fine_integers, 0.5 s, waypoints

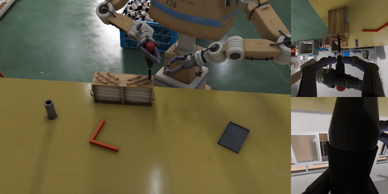R 480 70 1058, 75 66 0, -66 75 2, 0, tips 0 24 142, 0 31 157. L 395 97 981, 30 -81 -50, 94 35 0, 12, tips 0 14 130, 0 -14 131. Base. Camera 1282 576 1781, -60 -39 -70, -56 83 1
47973,6954,105772,-5454,15021,5767,0,0,2435,14233,0,3059,15732,39461,9670,98073,12504,17899,-7159,1165,0,1420,13004,0,-1405,13072,0,0,0

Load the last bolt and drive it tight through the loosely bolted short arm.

47971,6950,105779,-5390,15024,5700,0,1400,5730,10836,-1600,-3041,13532,39522,9693,98112,12507,17896,-7154,1184,0,1403,13012,0,-1414,13065,-2,5,-2
